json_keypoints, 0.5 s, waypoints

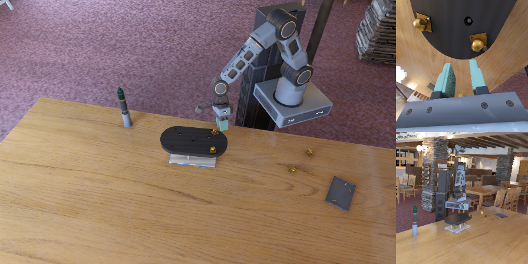R 166 -424 159, 35 0 -94, -93 9 -35, 28. Base. Camera 969 -854 1088, -63 25 -73, 35 94 1
{"arm": {"points": [123.5, -423.2, 271.4, 188.2, -425.8, 167.5, 143.4, -421.7, 150.7]}, "base": [0.0, 0.0, 0.000]}

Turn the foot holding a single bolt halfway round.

{"arm": {"points": [139.2, -440.3, 271.9, 175.7, -425.4, 155.8, 131.8, -450.7, 149.9]}}
